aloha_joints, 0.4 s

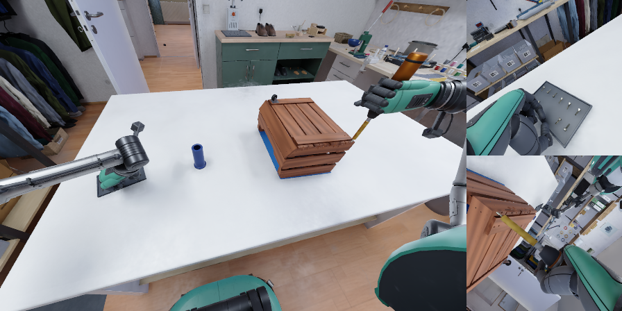R joints 21 47 41 89 111 -95 -146, 492 -475 1054, 96 26 -12, -28 95 -15, 0, tips 35 64 103, 20 37 68, 5 36 68, -9 32 64, -22 31 61. L joints 83 45 -93 104 44 -103 148, 529 235 783, 22 -2 -98, -12 -99 0, 1, tips 17 -35 106, 18 -59 108, 7 -44 74, -10 -40 66, -22 -39 60. Torso joints 198. Base. Head -14 37. Camera 162 -21 1244, 65 -19 -74, -23 -97 4
[1.452, 0.779, -1.622, 1.815, 0.761, -1.799, 2.586, 0.01, 0.017, -0.035, 0.106, 0.018, -0.059, 0.108, 0.007, -0.044, 0.074, -0.010, -0.040, 0.066, -0.022, -0.039, 0.060, 0.363, 0.818, 0.722, 1.551, 1.943, -1.656, -2.555, 0.00, 0.035, 0.064, 0.103, 0.020, 0.037, 0.068, 0.005, 0.036, 0.068, -0.009, 0.032, 0.064, -0.022, 0.031, 0.061, 0.198, 0.000, 0.000, 0.000, -0.240, 0.652]

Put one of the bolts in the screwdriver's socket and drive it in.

[1.452, 0.779, -1.622, 1.815, 0.760, -1.799, 2.586, 0.01, 0.017, -0.035, 0.106, 0.018, -0.059, 0.108, 0.007, -0.044, 0.074, -0.010, -0.040, 0.066, -0.021, -0.039, 0.060, 0.362, 0.817, 0.730, 1.548, 1.946, -1.659, -2.558, 0.00, 0.034, 0.065, 0.102, 0.020, 0.046, 0.056, 0.005, 0.047, 0.059, -0.010, 0.043, 0.054, -0.022, 0.042, 0.047, 0.198, 0.000, 0.000, 0.000, -0.239, 0.651]
